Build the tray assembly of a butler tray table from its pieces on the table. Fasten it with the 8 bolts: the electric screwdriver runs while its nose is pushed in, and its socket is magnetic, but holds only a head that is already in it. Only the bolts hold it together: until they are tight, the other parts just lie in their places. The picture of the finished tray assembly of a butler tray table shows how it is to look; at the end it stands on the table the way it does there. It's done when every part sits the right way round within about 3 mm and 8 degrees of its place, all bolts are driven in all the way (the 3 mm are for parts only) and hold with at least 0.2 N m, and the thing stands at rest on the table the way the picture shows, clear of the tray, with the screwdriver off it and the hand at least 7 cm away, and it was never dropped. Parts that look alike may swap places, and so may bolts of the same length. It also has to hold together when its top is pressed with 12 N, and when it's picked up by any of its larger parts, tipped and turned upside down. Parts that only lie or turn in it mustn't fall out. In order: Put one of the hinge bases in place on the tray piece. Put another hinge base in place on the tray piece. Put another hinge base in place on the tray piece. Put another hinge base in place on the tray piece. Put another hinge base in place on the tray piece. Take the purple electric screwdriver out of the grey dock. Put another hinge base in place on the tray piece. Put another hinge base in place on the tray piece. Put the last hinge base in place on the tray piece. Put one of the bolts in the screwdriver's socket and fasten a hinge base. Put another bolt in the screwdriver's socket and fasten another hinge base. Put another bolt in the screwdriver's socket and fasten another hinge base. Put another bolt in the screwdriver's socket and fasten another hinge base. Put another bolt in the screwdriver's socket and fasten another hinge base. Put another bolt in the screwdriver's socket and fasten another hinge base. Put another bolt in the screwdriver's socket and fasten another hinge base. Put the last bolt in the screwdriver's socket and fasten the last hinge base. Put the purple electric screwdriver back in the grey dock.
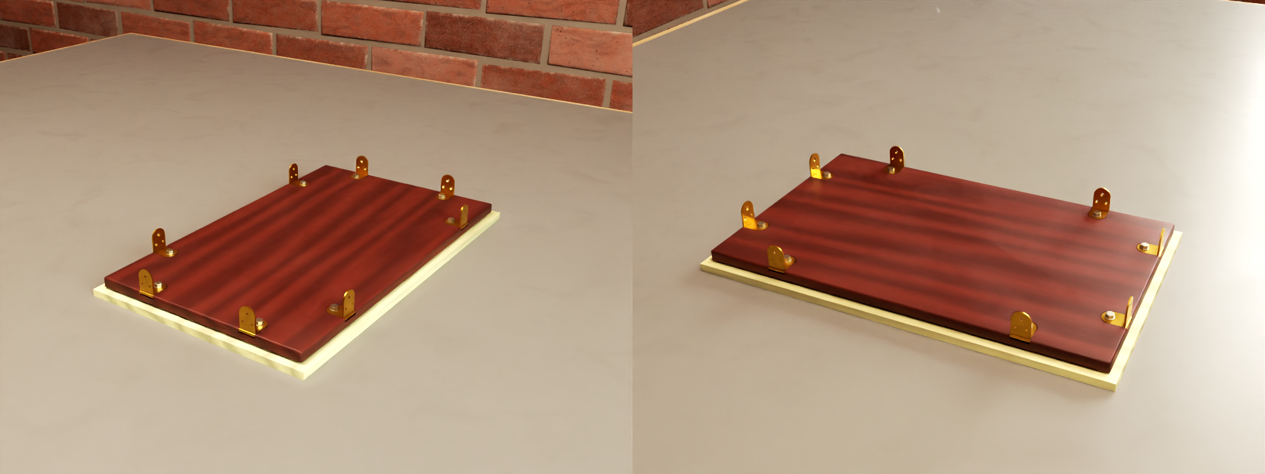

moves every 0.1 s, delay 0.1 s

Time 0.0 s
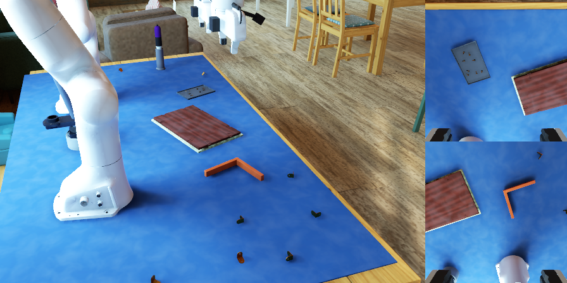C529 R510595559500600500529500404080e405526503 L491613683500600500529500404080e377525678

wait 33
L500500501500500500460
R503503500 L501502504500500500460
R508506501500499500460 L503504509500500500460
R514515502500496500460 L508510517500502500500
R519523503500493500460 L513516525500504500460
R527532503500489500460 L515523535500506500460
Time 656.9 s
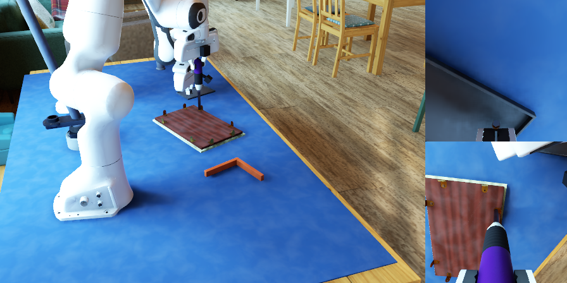C529 R484640647499600501572500570031e443538547 L471686692500600500459500409002e414539685

R500505499 L501499501500518500500
L500500500500518500500
R500505499 L500500501500518500500
L501500501500518500500
R499505499 L501500501499518500500
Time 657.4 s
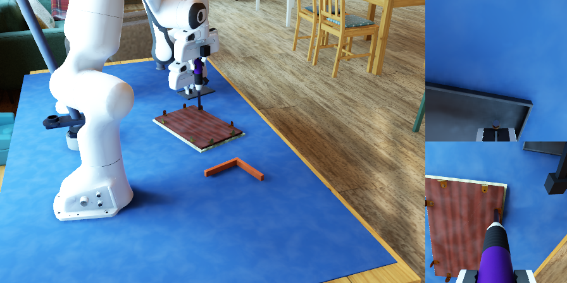C529 R484640647499600501572500570031e443538547 L472685693500600501430501429002e414539688

L500501501499519500500
L500501501500519500500
R500505499 L500501500500518500500
L500501500500518500500
R500506499 L500502501500518500500
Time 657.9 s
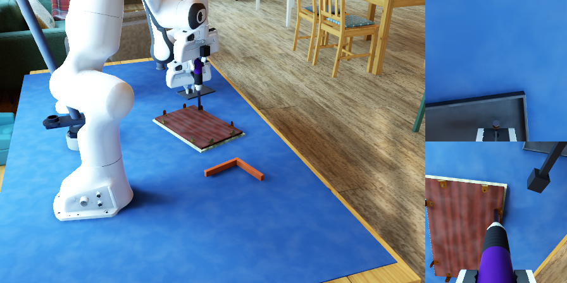C529 R484640647499600501572500570031e443538547 L472685693500600500409500458002e414540691

L500502501500518500500
L500502501500518500500
R500506499 L501502500499518500500
R500506500 L500502500499516500500
L500503500500513500500
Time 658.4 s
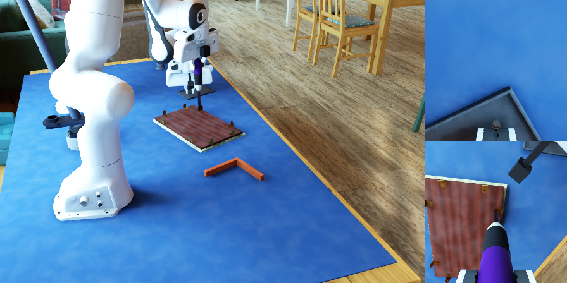C529 R484641647499600501572500570031e443538547 L472686693500600500401500488002e414541694

L500504500500508500500
L500504500500503500500
R500506499 L500503500500501500514
L500501500500501500510
hold
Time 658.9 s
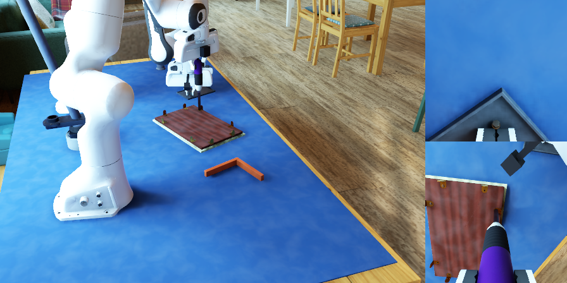C529 R484641647499600501572500570031e444539547 L472688693500600500400500505002e415542695

hold
hold
hold
hold
hold
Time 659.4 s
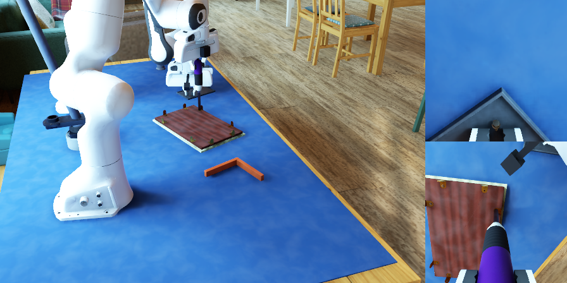C529 R484641647499600501572500570031e444539547 L472688693500600500400500506012e415542696

hold
hold
L500499500
L500496500
L500493500
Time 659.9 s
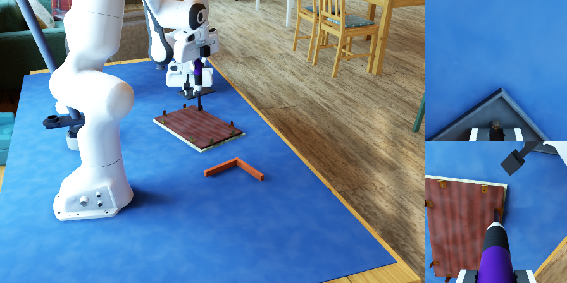C529 R484641647499600501572500570031e444539547 L472688693500600500400500506012e415542696

L500492500
L500494500
hold
hold
hold
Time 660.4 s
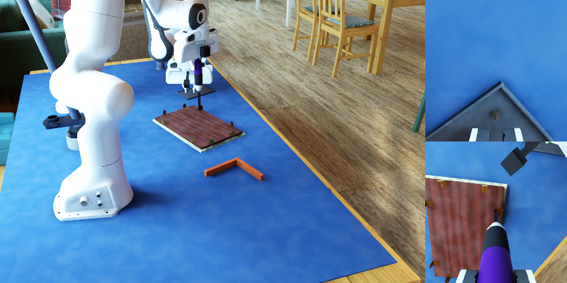C529 R484641647499600501572500570031e444539547 L472685693500600500400500506012e412540695

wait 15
R500504499
R501502497501500500500 L500498500
R502499495502500501500 L500495500
R505498491504500502500 L500491501500498500500
R507500487507501503500 L499488501500494500500
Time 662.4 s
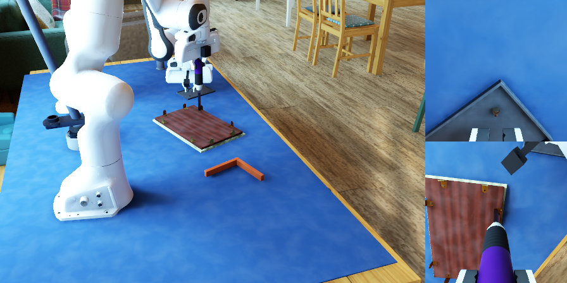C529 R484640646498600503572499570031e443538546 L472684693500600500400500506012e412539695

R510502481510501505500 L499488500500489500500
R513504477512500506500 L499492499500484500500
R514506474513500507500 L500494499500481500500
R514507473513501507500 L501495500500481500500
R513508476512501507500 L501496501500481500500
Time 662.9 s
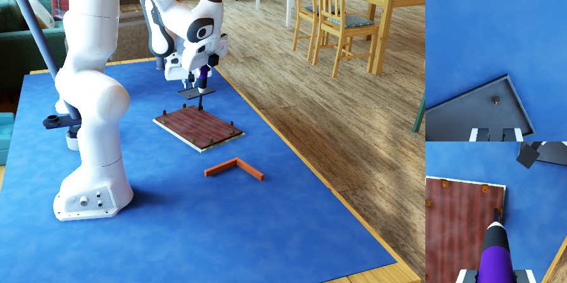C529 R490642635486595527572491569031e444534537 L472679693500600500402500479012e407536692

R511507481511500507500 L500497500500481500500
R509506485509500506500 L500497499500481500500
R506504489506500504500 L500497499500482500503
R503500493504500503500 L500497499500482500500
R501496497502500501500 L500496500500481500495
